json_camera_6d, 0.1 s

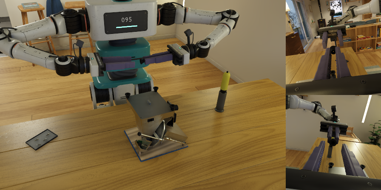R -52 -135 983, 95 -10 30, 31 51 -80, 44. L 16 -145 1004, -95 22 -23, -31 -51 81, 12. Base. Camera 753, 0 -85 -53
{"right": {"position": [-0.052, -0.135, 0.983], "rotation": [0.070, -0.854, -0.515, 0.306, 0.510, -0.804], "gripper": 0.044}, "left": {"position": [0.016, -0.145, 1.004], "rotation": [-0.063, -0.834, -0.548, -0.309, -0.506, 0.805], "gripper": 0.012}, "base": [0.000, 0.000, 0.000]}

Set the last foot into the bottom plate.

{"right": {"position": [-0.046, -0.134, 0.986], "rotation": [0.070, -0.854, -0.515, 0.307, 0.510, -0.804], "gripper": 0.044}, "left": {"position": [0.016, -0.145, 1.003], "rotation": [-0.064, -0.834, -0.548, -0.309, -0.506, 0.805], "gripper": 0.010}, "base": [0.000, 0.000, 0.000]}
